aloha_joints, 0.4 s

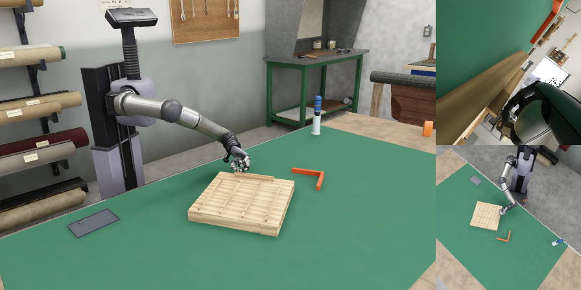R joints 92 13 52 73 -143 -93 46, 607 -177 66, 1 -95 -30, 100 3 -6, 0, tips 15 34 91, 16 45 91, 6 36 58, -8 35 52. Torso joints 696. Base. Camera 1005 -1321 654, -36 86 -37, 93 37 -4
[1.604, 0.221, 0.899, 1.282, -2.501, -1.632, 0.809, 0.00, 0.015, 0.034, 0.091, 0.016, 0.045, 0.091, 0.006, 0.036, 0.058, -0.008, 0.035, 0.052, 0.696, 0.000, 0.000, 0.000]

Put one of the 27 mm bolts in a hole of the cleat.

[1.604, 0.221, 0.899, 1.282, -2.502, -1.632, 0.808, 0.00, 0.015, 0.029, 0.091, 0.015, 0.050, 0.092, 0.006, 0.036, 0.058, -0.008, 0.034, 0.051, 0.696, 0.000, 0.000, 0.000]
